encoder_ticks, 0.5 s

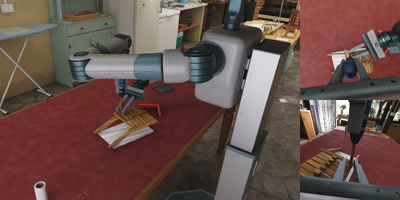R joints 51 29 -80 89 -60 36 -74, 546 84 863, -8 91 -41, 100 9 -1, 27. L joints 81 27 -85 110 82 -94 66, 549 79 988, 1 1 -100, -28 -96 -1, 36. Torso joints 775. Camera -262 1065 1594, 48 -75 -46, -82 -56 6
2630,2381,1133,3062,1361,2457,1205,27,2969,2358,1085,3296,2982,980,2794,36,775

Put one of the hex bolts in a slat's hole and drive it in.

2630,2381,1133,3063,1361,2456,1206,27,2967,2362,1086,3302,2981,981,2797,0,775
